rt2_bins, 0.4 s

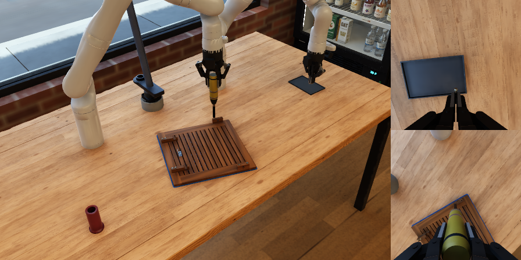R 295 115 974, 0 2 -100, 80 60 1, 33. L 388 621 831, 0 0 -100, 98 -18 0, 2. Camera 1337 -752 1770, -64 47 -61, 62 79 -4

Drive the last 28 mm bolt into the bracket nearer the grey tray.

0 128 127 129 128 128 128 186 129 114 137 115 120 92 255
